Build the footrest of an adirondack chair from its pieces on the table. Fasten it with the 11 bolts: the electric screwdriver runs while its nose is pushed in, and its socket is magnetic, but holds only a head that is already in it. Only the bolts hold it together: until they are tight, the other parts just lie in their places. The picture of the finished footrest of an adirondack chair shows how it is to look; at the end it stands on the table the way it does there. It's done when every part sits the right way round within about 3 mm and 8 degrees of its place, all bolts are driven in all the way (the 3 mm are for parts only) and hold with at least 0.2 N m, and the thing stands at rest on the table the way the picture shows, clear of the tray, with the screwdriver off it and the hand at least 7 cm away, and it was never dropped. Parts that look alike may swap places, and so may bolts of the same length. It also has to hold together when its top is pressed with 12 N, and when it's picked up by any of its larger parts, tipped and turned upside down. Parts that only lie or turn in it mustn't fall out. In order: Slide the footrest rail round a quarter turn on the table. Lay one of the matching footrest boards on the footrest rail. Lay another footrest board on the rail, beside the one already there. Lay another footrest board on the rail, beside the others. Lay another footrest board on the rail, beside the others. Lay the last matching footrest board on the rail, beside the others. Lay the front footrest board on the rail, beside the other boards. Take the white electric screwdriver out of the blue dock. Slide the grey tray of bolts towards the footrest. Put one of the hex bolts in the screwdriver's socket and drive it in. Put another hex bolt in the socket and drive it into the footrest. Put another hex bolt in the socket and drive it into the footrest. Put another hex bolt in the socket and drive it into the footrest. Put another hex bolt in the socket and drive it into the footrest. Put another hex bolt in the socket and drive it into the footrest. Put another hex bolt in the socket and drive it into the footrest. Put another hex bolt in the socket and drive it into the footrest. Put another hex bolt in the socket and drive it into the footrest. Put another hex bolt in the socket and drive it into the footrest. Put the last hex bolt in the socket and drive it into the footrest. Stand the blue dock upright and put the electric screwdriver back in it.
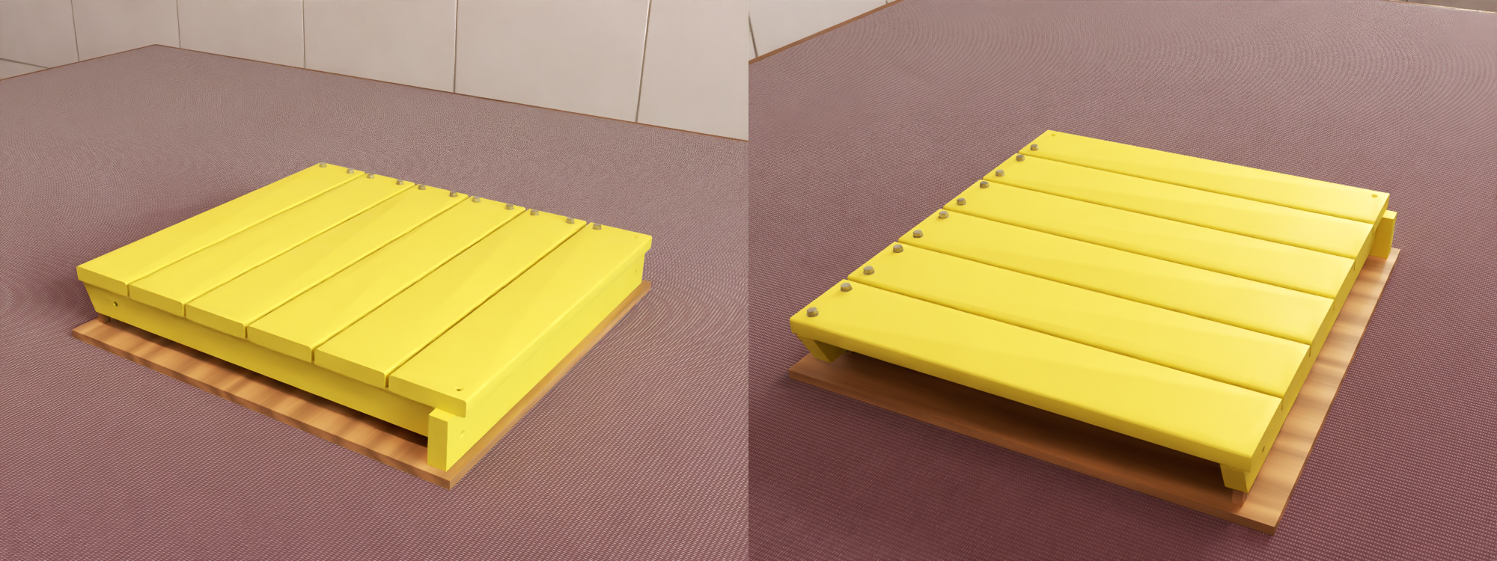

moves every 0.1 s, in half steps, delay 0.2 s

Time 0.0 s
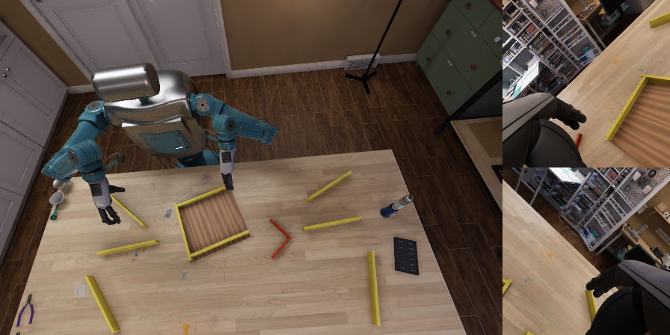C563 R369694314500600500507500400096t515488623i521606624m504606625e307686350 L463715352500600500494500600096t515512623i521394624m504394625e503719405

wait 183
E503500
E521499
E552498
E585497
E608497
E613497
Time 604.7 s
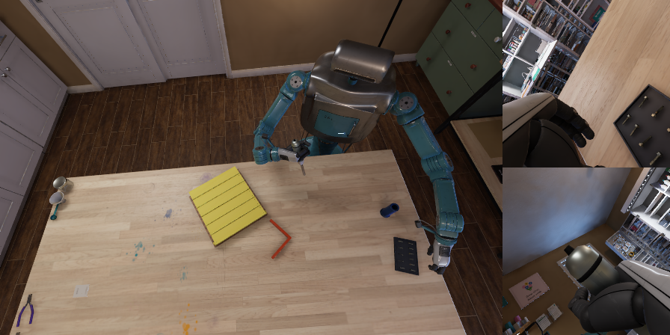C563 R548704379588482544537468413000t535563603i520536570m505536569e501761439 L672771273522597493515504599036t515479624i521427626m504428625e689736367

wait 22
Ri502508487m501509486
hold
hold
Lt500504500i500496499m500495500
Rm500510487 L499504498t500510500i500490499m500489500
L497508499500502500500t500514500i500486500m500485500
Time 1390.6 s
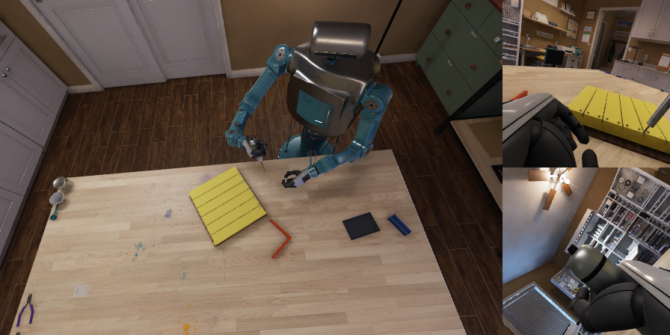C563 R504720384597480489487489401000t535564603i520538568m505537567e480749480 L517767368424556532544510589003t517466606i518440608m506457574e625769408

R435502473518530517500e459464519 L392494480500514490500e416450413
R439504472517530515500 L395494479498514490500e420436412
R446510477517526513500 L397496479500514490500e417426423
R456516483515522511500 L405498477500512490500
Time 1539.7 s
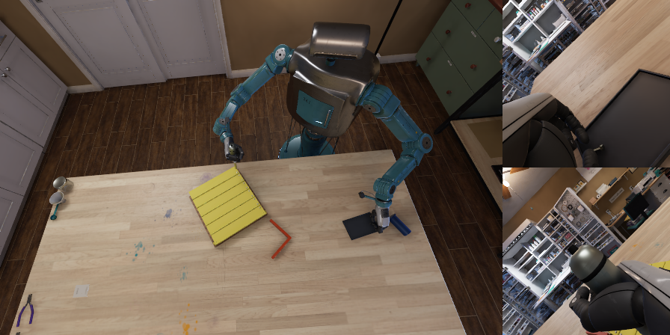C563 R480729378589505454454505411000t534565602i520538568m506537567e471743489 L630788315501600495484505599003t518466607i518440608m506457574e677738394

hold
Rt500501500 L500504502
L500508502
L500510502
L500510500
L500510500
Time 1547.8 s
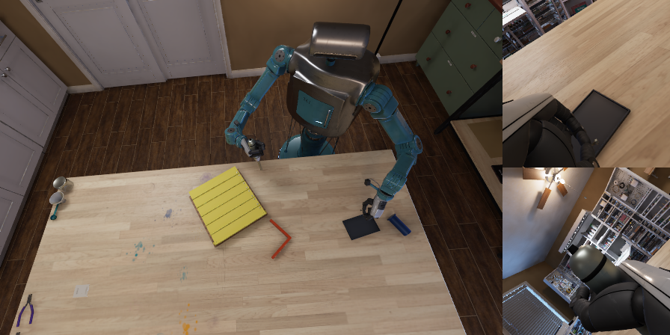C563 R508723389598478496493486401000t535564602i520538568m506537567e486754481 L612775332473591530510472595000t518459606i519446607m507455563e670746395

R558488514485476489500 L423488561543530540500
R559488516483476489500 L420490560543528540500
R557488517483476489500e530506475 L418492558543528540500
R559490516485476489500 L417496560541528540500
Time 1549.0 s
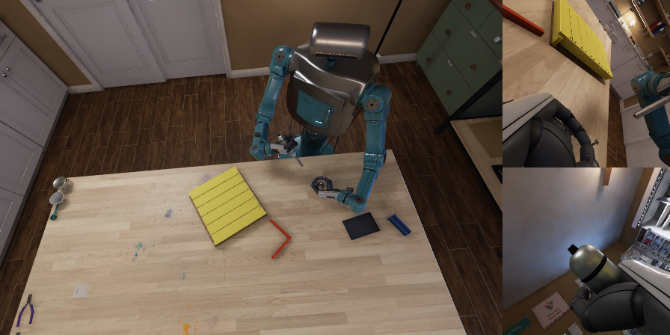C563 R540719399581464547530456415000t535564602i520538568m506537567e506758466 L562767373475495597589460521000t518459606i519446607m507455563e633763392

R511512496 L478498521512506510500
R507508496 L490500510505502505500
R505504497m500509490
R504502499498500500500
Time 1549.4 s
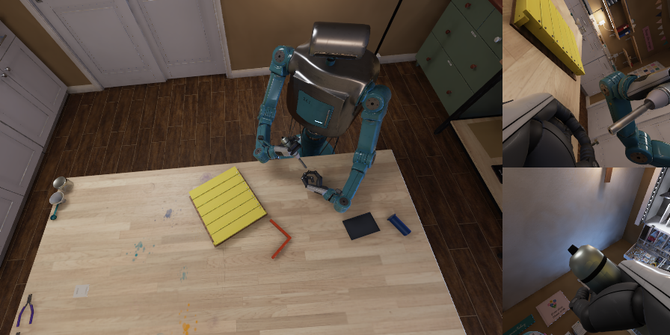C563 R543723398580464547530456415000t535564602i520538568m506537567e506758465 L556765379484481597594468509000t518459606i519446607m507455563e626764394

Ri501508490 L500500500500500500500
hold
R500498500
hold
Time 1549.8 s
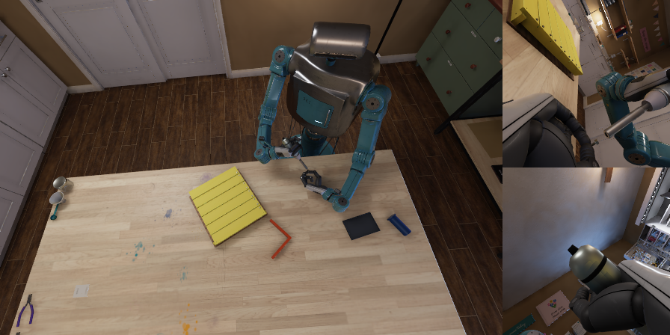C563 R544723398580464548530456416000t535564602i520538568m505537567e507758465 L556765379484481597595469509000t518459606i519446607m507455563e626764394

Ri502507490
R500498500
hold
hold
hold
hold
hold
hold
hold
Ri501508490
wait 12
Lt501496498
hold
hold
hold
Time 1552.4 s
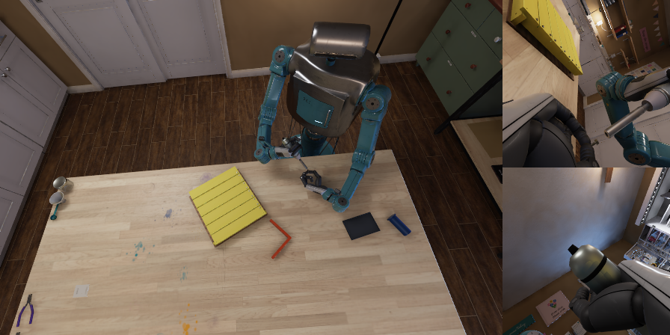C563 R544723398580464548530456416000t535564602i520538568m505537567e507758465 L556765379484481597594469509000t518459606i519446607m507455563e626764394

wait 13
Ri500508490
hold
hold
hold
Ri501508490
hold
Ri502508490
hold
L496494501t501495497i501504498
L492486502
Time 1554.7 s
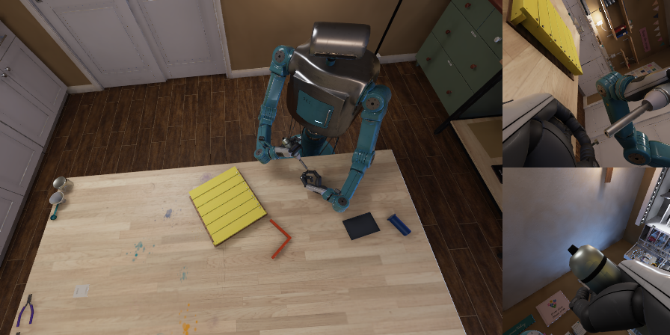C563 R544723398580464548530456416000t535564602i520538568m505537567e507758465 L556765379484481597594469509000t518459606i519446607m507455563e626764394

L492482502i501505498
L494486501500502498500
hold
L498498502500500500500
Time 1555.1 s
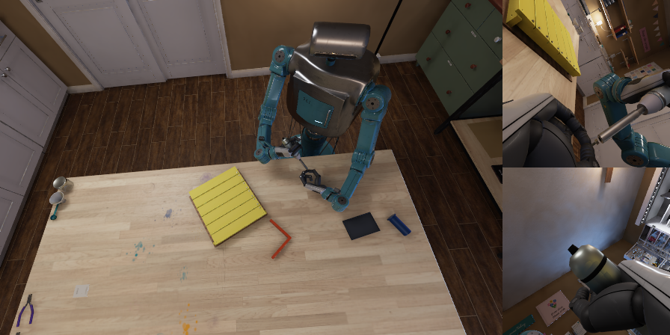C563 R544723398580464548530456416000t535564602i520538568m505537567e507758465 L554762379485481597594468509000t518459606i519446607m507455563e626764394

L499500504
L497500505
hold
L496502503
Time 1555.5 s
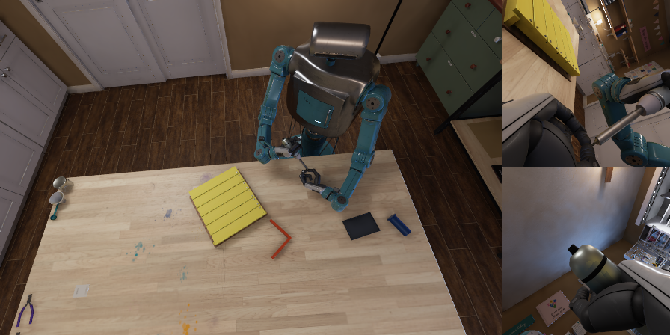C563 R544723398580464548530456416000t535564602i520538568m505537567e507758465 L554762380485481597594468509000t518459606i519446607m507455563e626764394

hold
L498498502
L500496500492502493500
L502494498480506484500
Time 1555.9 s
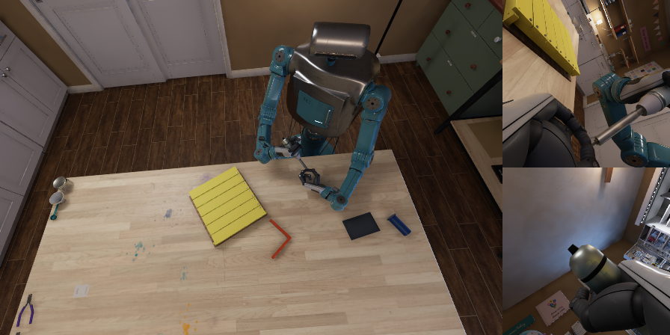C563 R544723398580464547530456416000t535564602i520538568m506537567e507758465 L553763380484481597594468509000t518459606i519446607m507455563e625764394

L503494493472510475500
L503494493470512472500e519472453
L503494493470510472500e526464448
Rm499509490 L503494495468510472500
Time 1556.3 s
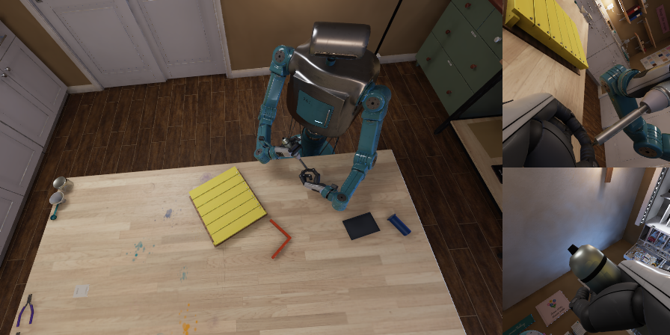C563 R544723398580464547530456416000t535564602i520538568m506537567e507758465 L554762379490503599588453510000t518459606i519446607m507455563e628761388

L504494497470500482500
L502496500474484495500
L502498502479472506500
L502498502478468513500
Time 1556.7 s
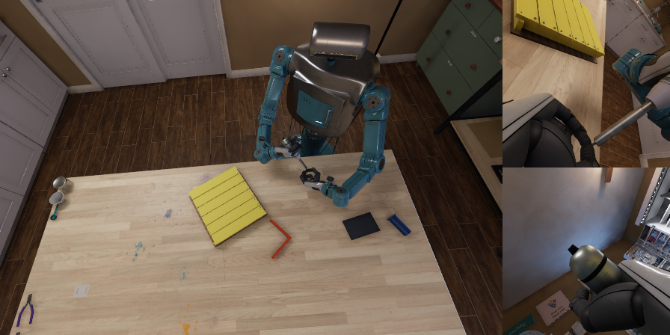C563 R544723398580464548530456416000t535564602i520538568m505537567e507758465 L554762379487524596582448524000t518459606i519446608m507455563e633756383

Rm500509490 L502498502478468513500
L502498502478468513500
L502498502478468513500
Rm501509490 L503500504478468513500
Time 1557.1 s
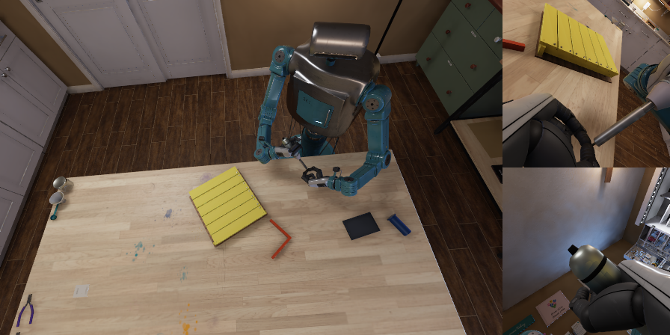C563 R544723398580464547530456416000t535564602i520538568m505537567e507758465 L554762378465535587578460547000t518459606i519446608m507455563e644760391

L503500504478468513500
L503500504478468511500
L501500504478468511500
L501500504480470512500
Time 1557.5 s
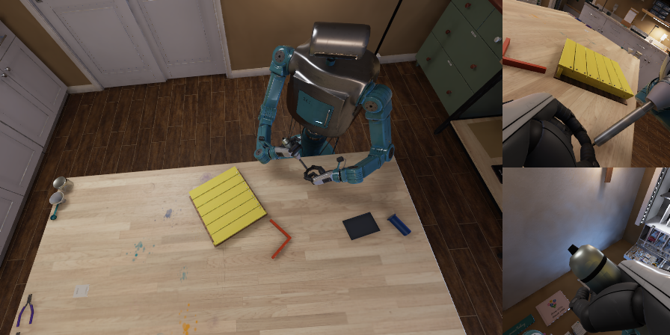C563 R544723398580464548530456416000t535564602i520538568m506537567e507758465 L553763378443544570567476570000t518459606i519446608m507455563e651763403

L501498504480470512500
L501498504478468513500
L501500506478468513500
L501500504478468511500
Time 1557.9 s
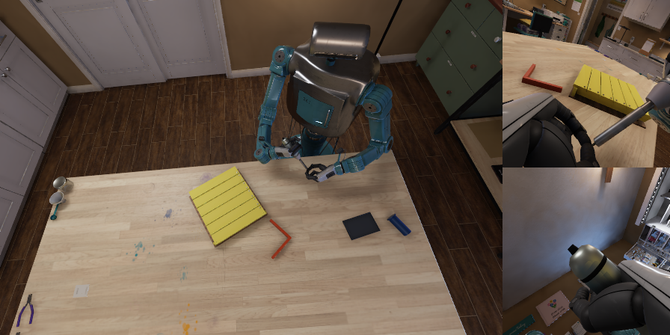C563 R544723398580464548530456416000t535564602i520538568m506537567e507758465 L553762378426547547551493586000t518459606i519447607m507455563e654766419

Ri501508491 L501500504478468511500
L501500504478468511500e488498588
L500500502484476510500
L498500502e501496524
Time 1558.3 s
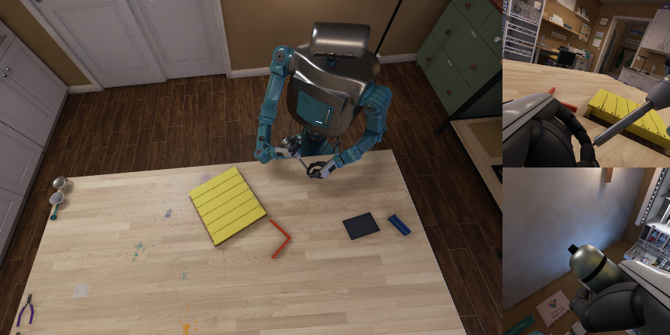C563 R544723398580464548530456416000t535564602i520538568m506537567e507758465 L553762377414547521529511595000t518459606i519447608m507455563e651767439

hold
hold
Rm499509489 L500500500
Ri500508490
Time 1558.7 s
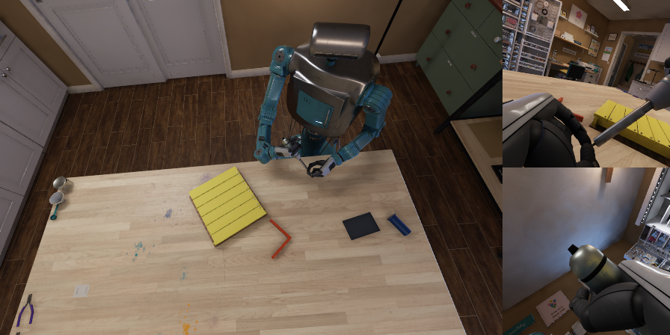C563 R544723398580464548530456416000t535564602i520538568m505537567e507758465 L553762377412545515524515596000t518459606i519447608m507455563e651766442

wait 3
Ri501507490 Lt501496498i501503498
Rm501509490 Le509498492
Ri502507490 L500502500i500503498
L504504499e518494488
L506506499t500497498i500502498
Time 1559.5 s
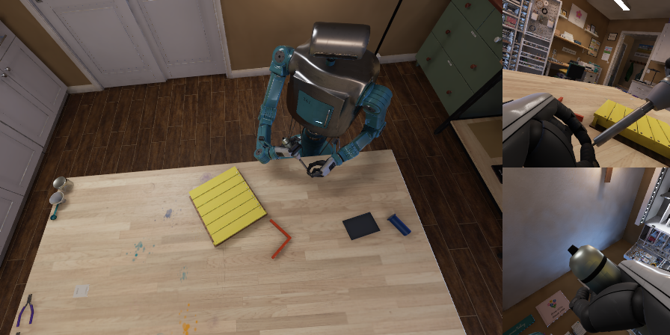C563 R544723398580464547530456415000t535564602i519538568m505537567e507758465 L553762377412545516525515596000t518459606i520446608m507455563e652766440

L507508496m500500501
L505508497
Li500503499
Lm500500501
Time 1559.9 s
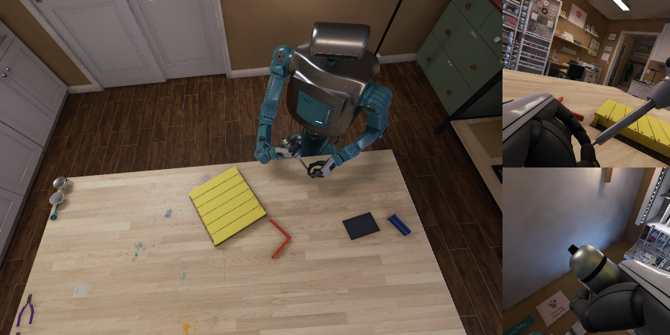C563 R544723398580464548530456416000t535564602i520538568m506537567e507758465 L554764377412545515525515596000t518459606i519446607m507455563e655765439

hold
hold
Lm500500501
hold
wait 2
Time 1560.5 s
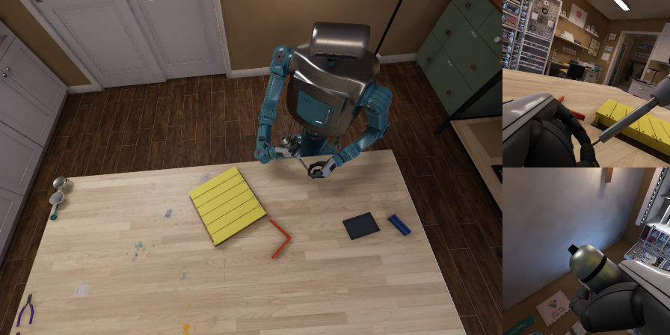C563 R544723398580464548530456416000t535564602i520538568m506537567e507758465 L554764377412545515524515596000t518459606i519446608m507456565e655765439

hold
hold
hold
hold
Lt500498499
hold
hold
hold
Rm500510491
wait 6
Rm499509490
hold
hold
Rm500509490
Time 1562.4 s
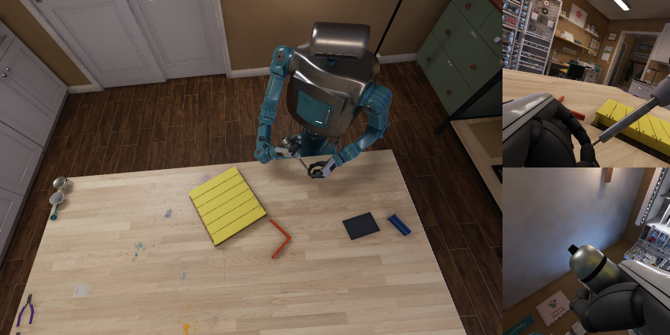C563 R544723398580464548530456416000t535564602i520538568m505537567e507758465 L554764377412545515524515596000t518459606i519446608m507456565e655765439

Ri500507490
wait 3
Ri501507490
Rm501509490
hold
hold
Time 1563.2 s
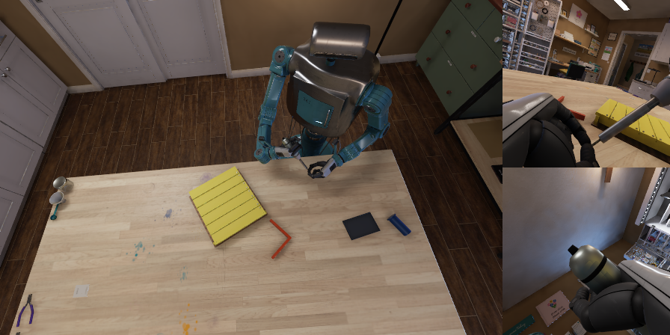C563 R544723398580464548530456415000t535564602i519538568m505537567e507758465 L554764377412545515524515596000t518459606i519446608m507456565e655765439

Ri502507490
hold
hold
hold
hold
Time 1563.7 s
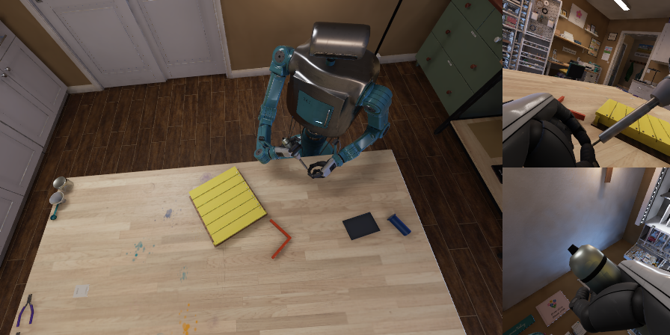C563 R544723398580464548530456416000t535564602i520538568m506537567e507758465 L554764377412545515524515596000t518459606i519446608m507456565e655765439

Rm500509489
hold
hold
Ri501507490
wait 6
Ri500508490
hold
Rm499509490
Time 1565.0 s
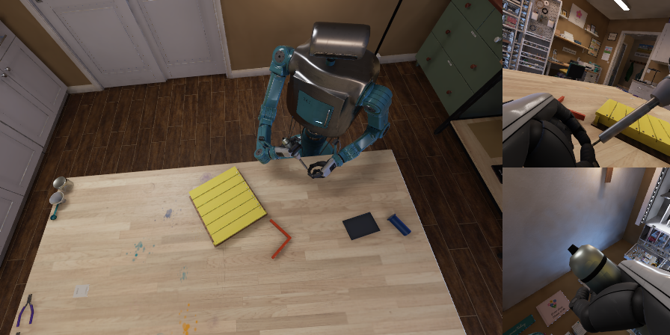C563 R544723398580464548530456416000t535564602i520538568m506537567e507758465 L554764377412545515524515596000t518459606i519446608m507456565e655765439

hold
hold
hold
Ri502507490
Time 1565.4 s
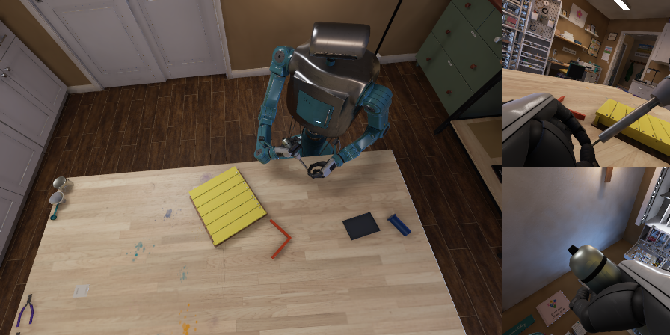C563 R544723398580464548530456416000t535564602i519538568m505537567e507758465 L554764377412545515524515596000t518459606i519446608m507456565e655765439

Rm501510490
hold
hold
hold
hold
